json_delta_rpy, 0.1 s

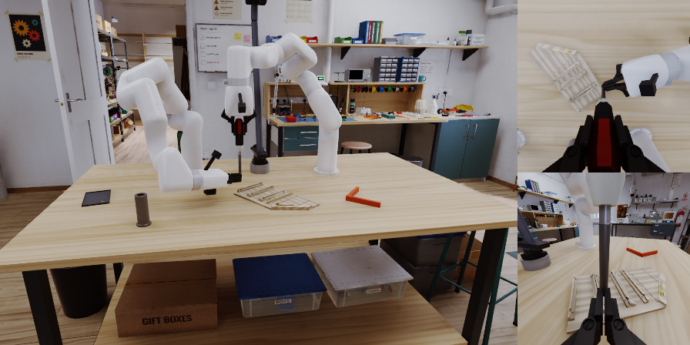R 373 -164 855, -34 93 -10, 94 34 0, 2. L 367 -144 1045, 1 0 -100, 0 -100 0, 28. Camera 1562 -283 1245, -94 17 -30, 17 98 0

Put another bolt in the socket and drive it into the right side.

{"right": {"position": {"x": 0.0, "y": -0.4, "z": 0.0}, "grip": 0.19}, "left": {"grip": 0.00}}
